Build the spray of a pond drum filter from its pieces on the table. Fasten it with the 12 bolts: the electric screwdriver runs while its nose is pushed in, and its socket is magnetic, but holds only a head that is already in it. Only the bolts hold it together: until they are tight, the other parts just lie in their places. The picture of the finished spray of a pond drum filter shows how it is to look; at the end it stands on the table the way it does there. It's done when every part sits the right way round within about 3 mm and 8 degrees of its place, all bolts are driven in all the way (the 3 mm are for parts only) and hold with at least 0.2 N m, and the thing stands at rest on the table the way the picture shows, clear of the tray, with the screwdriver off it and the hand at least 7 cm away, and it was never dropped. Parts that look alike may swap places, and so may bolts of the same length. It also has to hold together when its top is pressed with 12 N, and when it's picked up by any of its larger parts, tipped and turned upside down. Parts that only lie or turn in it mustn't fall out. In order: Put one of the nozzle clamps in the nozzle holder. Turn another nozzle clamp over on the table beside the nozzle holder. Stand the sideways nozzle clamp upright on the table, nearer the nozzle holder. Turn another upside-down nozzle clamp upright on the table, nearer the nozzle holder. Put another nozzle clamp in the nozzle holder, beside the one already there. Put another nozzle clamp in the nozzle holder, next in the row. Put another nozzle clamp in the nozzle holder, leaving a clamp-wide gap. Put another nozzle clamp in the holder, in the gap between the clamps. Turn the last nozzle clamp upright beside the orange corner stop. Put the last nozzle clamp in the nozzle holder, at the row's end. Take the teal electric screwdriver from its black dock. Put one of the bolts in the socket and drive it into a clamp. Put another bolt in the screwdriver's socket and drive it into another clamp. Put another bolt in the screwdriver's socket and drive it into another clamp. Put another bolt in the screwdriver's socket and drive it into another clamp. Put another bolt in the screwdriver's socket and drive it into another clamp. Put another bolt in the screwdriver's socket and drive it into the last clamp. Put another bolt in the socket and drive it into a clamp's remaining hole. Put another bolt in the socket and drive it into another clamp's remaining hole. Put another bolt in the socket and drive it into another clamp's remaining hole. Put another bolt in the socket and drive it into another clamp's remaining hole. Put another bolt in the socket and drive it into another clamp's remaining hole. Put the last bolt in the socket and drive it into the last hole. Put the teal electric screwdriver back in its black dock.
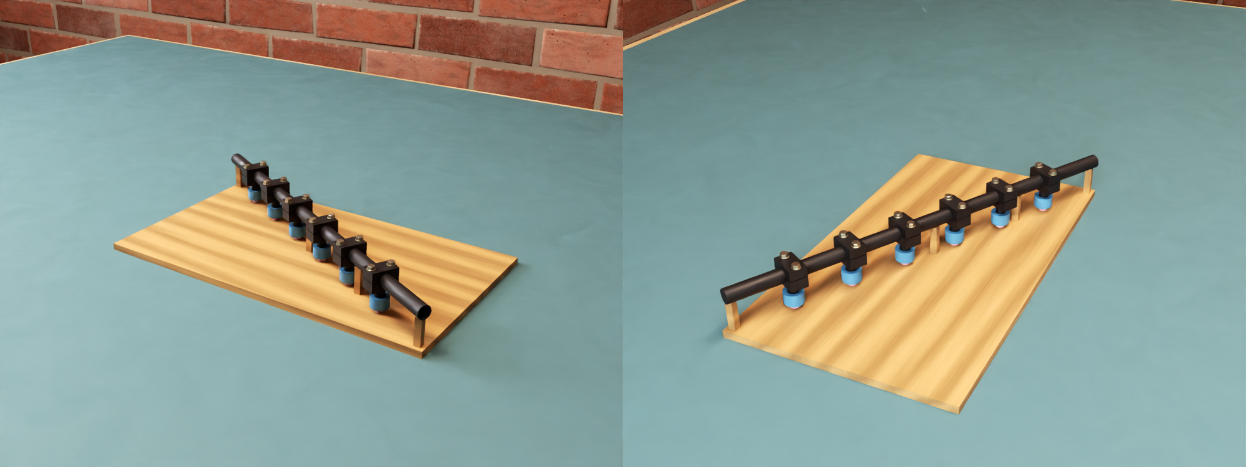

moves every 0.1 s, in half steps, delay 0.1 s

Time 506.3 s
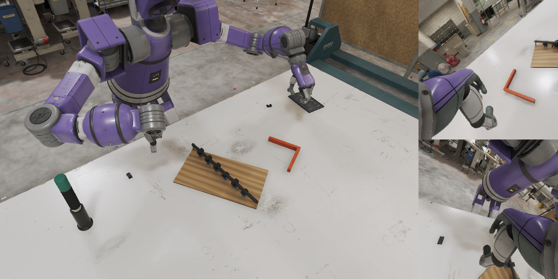C544 R453672427499600501477499597019t517523606i517571607m507544574r490540566e392629403 L587662481500600500454500589020t516477606i517429607m506456574r490459566e554646566

R435574484498468501500
R437572486500468500500
R441568487500468500500
R448562489498470501500
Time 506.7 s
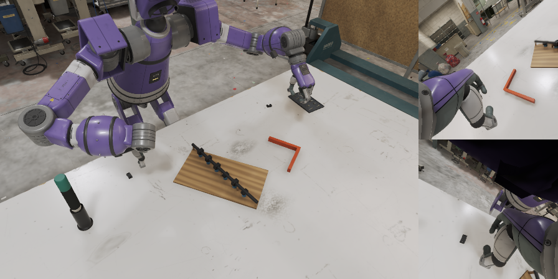C544 R439688424500600501454499589019t517523606i517571607m507544574r490540566e384632407 L587662481500600500454500589020t516477606i517429607m506456574r490459566e554646566

R458550492498478501500
R473532494500486500500e489498504
R484518496500492500500
hold
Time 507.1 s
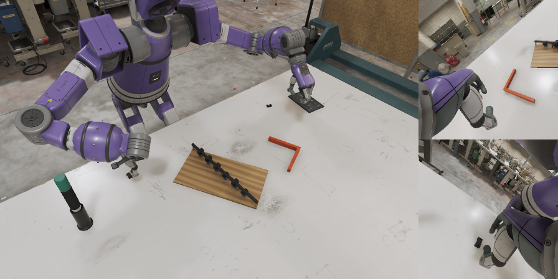C544 R431697422500600501442499581019t517523606i517571607m507544574r490540566e379633409 L587662481500600500454500589020t516477606i517429607m506456574r490459566e554646566

hold
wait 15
R500502500
R499506498
R499512496
